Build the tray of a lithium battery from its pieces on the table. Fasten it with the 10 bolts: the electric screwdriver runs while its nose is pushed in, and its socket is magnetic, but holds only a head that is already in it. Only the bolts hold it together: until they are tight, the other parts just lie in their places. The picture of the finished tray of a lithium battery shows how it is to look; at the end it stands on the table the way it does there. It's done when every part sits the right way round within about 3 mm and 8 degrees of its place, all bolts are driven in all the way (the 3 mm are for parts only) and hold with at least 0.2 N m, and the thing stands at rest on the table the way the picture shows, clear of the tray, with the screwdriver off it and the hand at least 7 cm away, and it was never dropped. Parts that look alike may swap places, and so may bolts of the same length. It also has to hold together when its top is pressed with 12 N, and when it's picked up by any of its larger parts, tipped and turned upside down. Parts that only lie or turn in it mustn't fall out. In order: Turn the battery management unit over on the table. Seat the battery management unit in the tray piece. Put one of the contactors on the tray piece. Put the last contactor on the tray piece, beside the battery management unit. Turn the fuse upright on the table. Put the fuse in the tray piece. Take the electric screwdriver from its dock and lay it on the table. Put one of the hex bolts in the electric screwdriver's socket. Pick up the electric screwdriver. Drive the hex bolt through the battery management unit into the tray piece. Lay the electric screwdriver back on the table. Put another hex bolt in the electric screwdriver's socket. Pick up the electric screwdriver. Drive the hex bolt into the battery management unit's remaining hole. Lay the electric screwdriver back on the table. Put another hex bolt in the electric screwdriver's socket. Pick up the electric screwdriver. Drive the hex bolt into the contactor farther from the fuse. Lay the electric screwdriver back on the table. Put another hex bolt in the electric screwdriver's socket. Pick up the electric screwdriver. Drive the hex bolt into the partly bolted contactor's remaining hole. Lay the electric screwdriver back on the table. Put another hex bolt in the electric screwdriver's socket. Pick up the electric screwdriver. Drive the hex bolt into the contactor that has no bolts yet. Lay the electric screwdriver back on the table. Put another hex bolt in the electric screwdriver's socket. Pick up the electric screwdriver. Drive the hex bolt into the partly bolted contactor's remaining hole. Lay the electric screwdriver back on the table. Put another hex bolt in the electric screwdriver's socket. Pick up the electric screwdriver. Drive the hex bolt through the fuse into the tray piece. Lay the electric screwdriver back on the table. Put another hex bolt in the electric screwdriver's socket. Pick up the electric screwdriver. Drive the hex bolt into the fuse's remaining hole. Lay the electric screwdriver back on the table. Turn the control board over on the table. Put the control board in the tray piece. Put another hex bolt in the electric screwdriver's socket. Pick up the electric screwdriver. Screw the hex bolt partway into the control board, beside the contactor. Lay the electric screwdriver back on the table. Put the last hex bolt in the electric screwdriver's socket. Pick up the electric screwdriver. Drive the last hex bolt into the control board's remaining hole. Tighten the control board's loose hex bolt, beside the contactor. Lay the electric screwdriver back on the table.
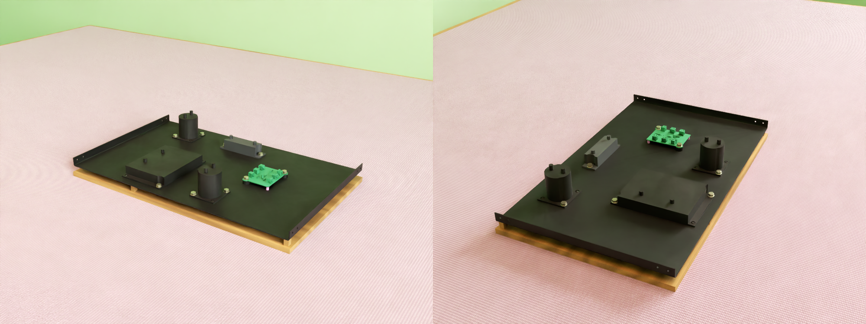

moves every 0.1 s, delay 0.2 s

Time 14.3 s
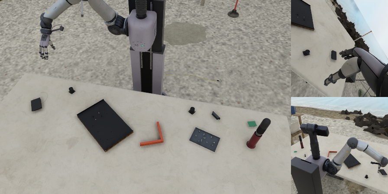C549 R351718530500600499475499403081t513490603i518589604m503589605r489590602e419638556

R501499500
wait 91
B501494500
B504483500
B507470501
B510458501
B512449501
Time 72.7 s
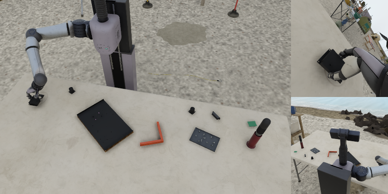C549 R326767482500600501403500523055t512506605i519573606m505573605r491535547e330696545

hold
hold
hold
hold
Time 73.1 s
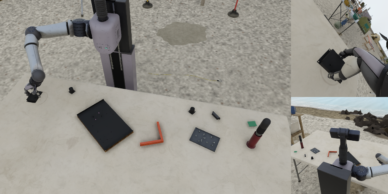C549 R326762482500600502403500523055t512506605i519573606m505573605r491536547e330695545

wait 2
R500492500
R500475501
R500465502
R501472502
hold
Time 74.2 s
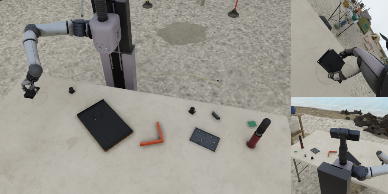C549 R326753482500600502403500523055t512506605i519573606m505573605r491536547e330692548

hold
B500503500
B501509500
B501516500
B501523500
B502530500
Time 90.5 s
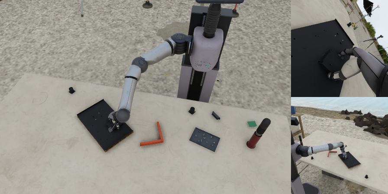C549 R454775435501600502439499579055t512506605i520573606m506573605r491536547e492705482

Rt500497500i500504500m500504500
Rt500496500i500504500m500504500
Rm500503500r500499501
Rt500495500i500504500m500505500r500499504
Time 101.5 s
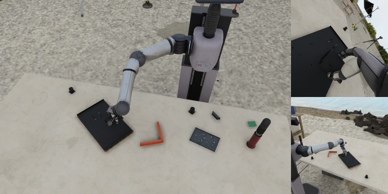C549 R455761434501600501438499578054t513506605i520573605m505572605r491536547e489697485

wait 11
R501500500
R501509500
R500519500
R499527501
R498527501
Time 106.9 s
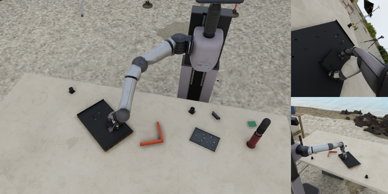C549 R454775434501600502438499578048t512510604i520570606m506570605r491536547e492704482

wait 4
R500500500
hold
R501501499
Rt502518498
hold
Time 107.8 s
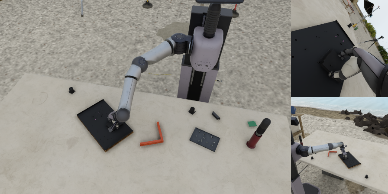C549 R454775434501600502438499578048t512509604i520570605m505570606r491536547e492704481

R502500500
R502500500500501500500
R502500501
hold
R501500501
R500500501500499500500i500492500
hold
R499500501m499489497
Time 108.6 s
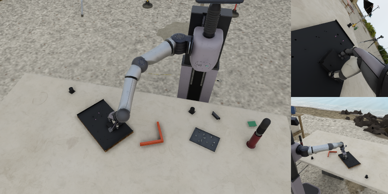C549 R454775434501600502439499579048t512509605i520570605m506570606r491536547e492704481

R499500500
R499500500500501500500i499491499m499488497
R500500499t501519497i499492499m500489498
R501500499
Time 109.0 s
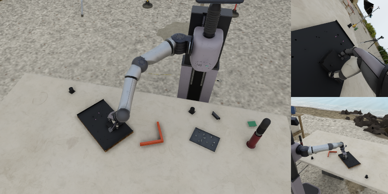C549 R453775434501600502438499578048t512509605i520569606m505570605r491536547e492704481

Rt502519497
hold
R501500501
hold
hold
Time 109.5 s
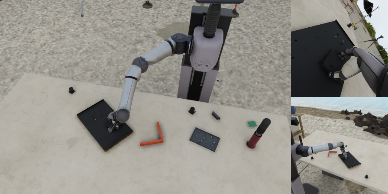C549 R453775434501600502438499579048t512509604i520569605m505570605r491536547e492704481

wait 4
Rt503519497
hold
R501499501t503519498
Rt502511499i500495500m500493499
Rt500502500i500499500m500499500
Rt499499500i500501500m500501500
Rt499499500i500502500m500502500
hold
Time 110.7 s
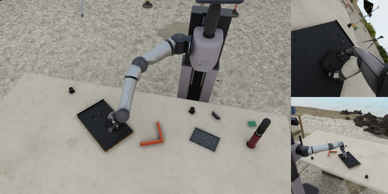C549 R453775434501600502438499579052t512507604i520571605m505571605r491536547e492704481

Rt500498500i500502500m500502500
Rt500495500i500504500m500505500r500499502
Rm500504500r500498505
Rt501498500r500498505
Rr500498505
Rr500499504
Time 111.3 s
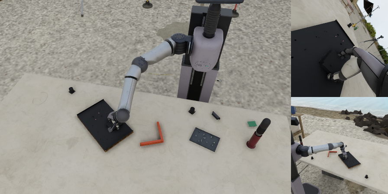C549 R453775434501600502439499579060t512502604i520575605m505575605r491535551e492704481

Rr500500503
hold
Rr500500501
hold
hold
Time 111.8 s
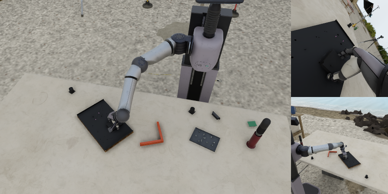C549 R454775434501600502439499579060t513503604i520575605m505576605r492534555e492704481

hold
R501498500
R501491500
R501481500t500496500i500505500m500504500
R500469501t500493500i500508500m500507500
R500461502
R501469502
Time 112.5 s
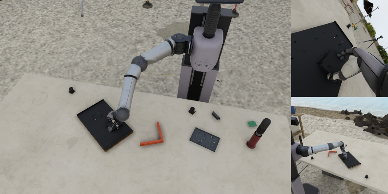C549 R453770434501600502439499579067t513500604i520579606m506579605r492534555e491701482

hold
hold
R501498500
hold
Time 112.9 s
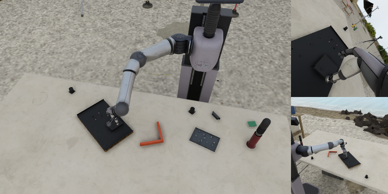C549 R453762435501600502438499579074t513496604i520583605m506582605r492534555e490697484

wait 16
R501500501
R501509501
R502520501
R503526500
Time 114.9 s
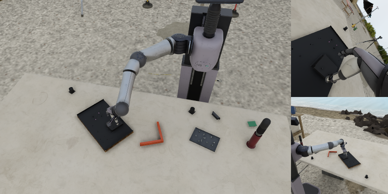C549 R453762435501600502438499579074t513496604i520583605m506582605r492534555e490698484

R503525500
R502521500
R502517500
R502511500499500500500
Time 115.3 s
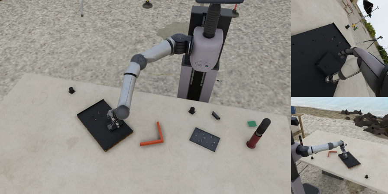C549 R454771435501600502438499579074t513496604i520583605m506582605r492534555e491702482

hold
hold
hold
hold
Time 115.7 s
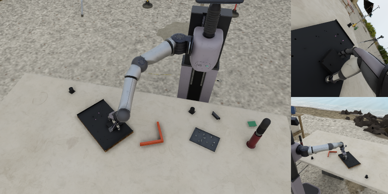C549 R454775434501600501438499579074t513496604i520583605m506582605r492534555e492703482

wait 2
Rt500506500i500495500m500495500
hold
Ri500496500m500495500
Rt500505500i500496500m500495500
Rt500505500i500496500m500495500
Rt500505500i500496500m500495500
Rt500505500i500496500m500495500
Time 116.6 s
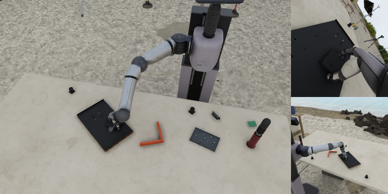C549 R454775434501600501439500579061t513503604i520577606m505576605r492534555e491703482

Rt500505500i500496500m500495500
Rt500501500i500501500m500499500
Rt500507500i500498500m500497500
R501499500t501514499i499494500m500494499r500500498
Rt501519499i499491500m500491499
Rt501517498i499491500m500491499r500500497
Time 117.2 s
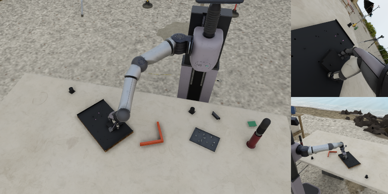C549 R454775434501600501439500579050t513509604i520573605m506572605r492534555e492703482

Rt501517497i500490499m500490498
Rr500500498
Rr500500498
Ri499492500r500500498
Rt501518498i499493500r500500498
Rr500501498
Rr500501498
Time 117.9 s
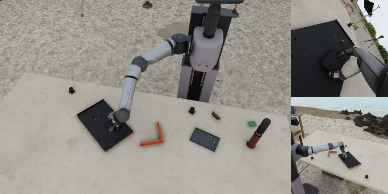C549 R454775434501600501439500579048t513510604i520571605m506571605r492534550e492703482

hold
R501495500r500501499
R501489500r500501499
R501480501
R501472501r500501499
R501465501
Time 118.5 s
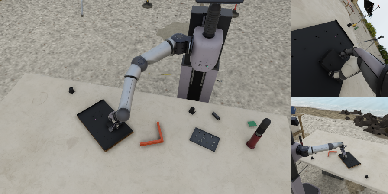C549 R454773434501600501439500579048t513510605i520571605m506571605r492535548e491702482

R502458501
R502462501
R502475501
hold
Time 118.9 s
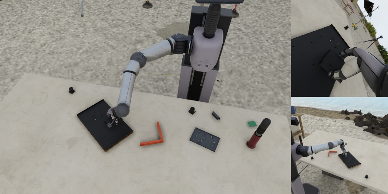C549 R454761434501600501438500579048t513510605i520571605m506571605r491536547e489696485

R501496500m499490499
hold
hold
hold
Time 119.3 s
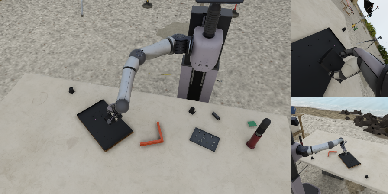C549 R454757434501600501438500579048t513510605i520571605m505571605r491536547e489695486

R501500501m500490498
R501506500
R501512500
R502511500500499500500
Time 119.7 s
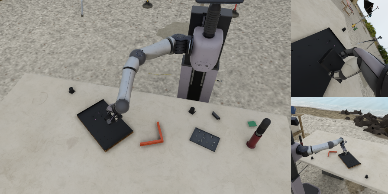C549 R454757434501600501438500579048t513510605i519571605m505571606r491536547e489695485

hold
hold
hold
hold
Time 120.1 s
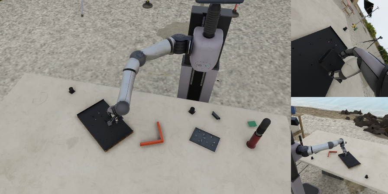C549 R455761434501600501438500578048t513510605i519571605m505571606r491536547e489696485

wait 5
R501499500
hold
hold
hold
Rt500517498
hold
Ri500492499
hold
hold
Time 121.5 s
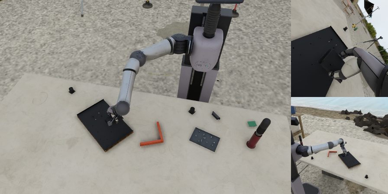C549 R455761434501600501438500578048t512510605i520571605m505571606r491536547e489696485

Rt501518497i500493500
hold
hold
hold
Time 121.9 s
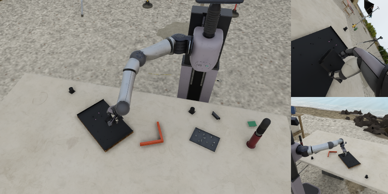C549 R455761434501600501438500578048t512510605i520571605m506571605r491536547e489696485

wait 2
R501504501t502517498
R501514501
R501523500
R500527499
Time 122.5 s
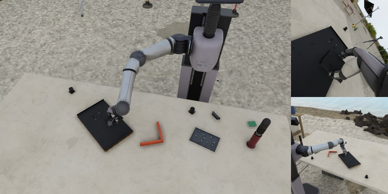C549 R455762434501600501438500578048t512510604i520571605m506571605r491536547e490697485

R500523499
R500514500
hold
hold
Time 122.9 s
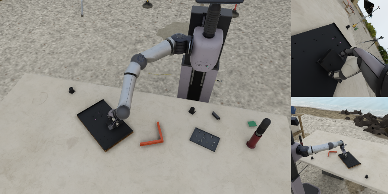C549 R454770434501600501438500578048t513510605i520571605m506571605r491536547e491701482

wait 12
Rt501518497
hold
R501501500
R501504500
R501505501
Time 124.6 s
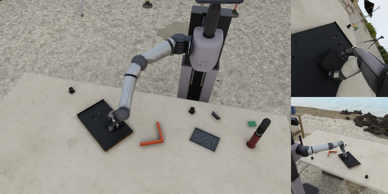C549 R454771434501600501438500578048t513510604i520571605m506571605r491536547e491701482

R501503501
hold
hold
hold
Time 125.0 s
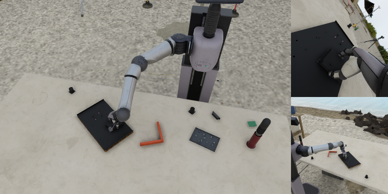C549 R454773434501600501438500578048t513510604i520571605m506571605r491536547e492702482

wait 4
R501499501t500517498
R501501501
R501502501
R501503501
R501503501
R501503501t501518497
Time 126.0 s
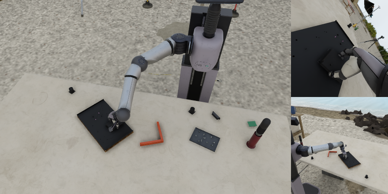C549 R454774434501600501438500578048t512510605i520571605m506571605r491536547e492703482

R502502501
R501499500t502518498
hold
hold
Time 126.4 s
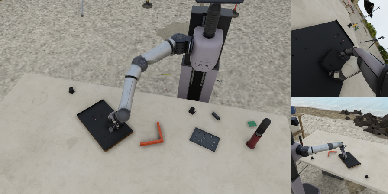C549 R454775434501600501438499578048t512510604i520571605m506571605r491536547e492703481

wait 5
Rt502517497
R501500500
R502501499
Rt503517498
R502501500
hold
R502501501500501500500
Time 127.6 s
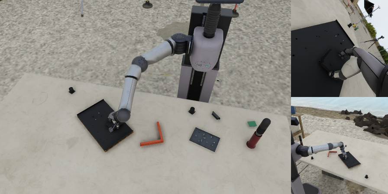C549 R454775434501600501438499578048t513510604i520571605m506571605r491536547e492703481

R501501502
hold
hold
R500500500500499500500
hold
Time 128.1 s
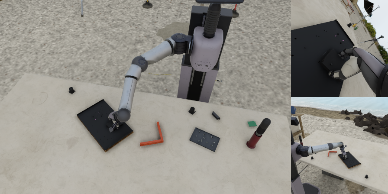C549 R454775434501600501438499579048t513510605i520571605m506571605r491536547e492703482

hold
R500500500
R500500500500501500500t501517497
R500500499500502500500
R501500499500501500500
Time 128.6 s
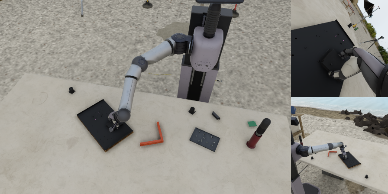C549 R454775434501600502438499578048t513510605i520571605m505571605r491536547e492703481

hold
Rt502517498
R502500500
hold
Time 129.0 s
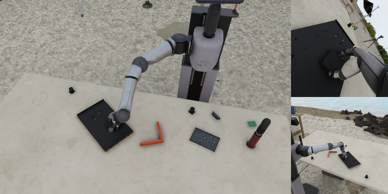C549 R454775434501600502439499579048t513510604i520571605m505571605r491536547e492704481

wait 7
R502499500t501516498
Rt500508499i499496500m500495499
Rt500499500i500501500m500501500
R501499500t500498500i500502500m500502500
Rt500499500i501500500m500501500
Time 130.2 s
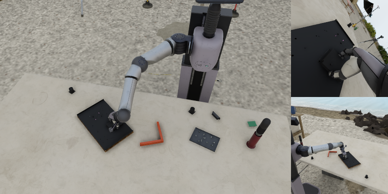C549 R454775434501600502438499579051t513509604i520573605m506573605r491536547e492703481

Rt500499500i500501500m500501500
Rt500499500m500501500
Rt500494500i499505500m500505500r500499503
Rm500505500r500498505
Ri500502500m500505500r500498506
Ri500499500r500499505
Rm499500500r500500504
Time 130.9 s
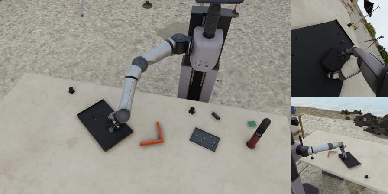C549 R454775434501600502438499579060t513505604i520577606m506577605r492535549e492703481

Rm500499500
Rr500500501
Rm500499500
hold
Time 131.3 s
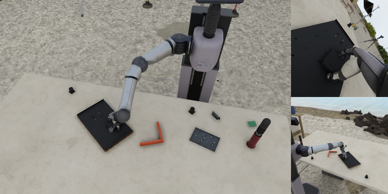C549 R454775434501600502438499579062t513503604i520576606m505578605r492534555e492703481

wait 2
R501496501
R501488501
R501477502t500493500i500506500m500506500
R502466502m500505500
R502464501
R502474500
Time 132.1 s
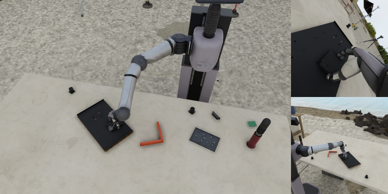C549 R454770434501600502438499579068t513499605i520580606m505581605r492534555e491701482

R501487500
hold
hold
hold
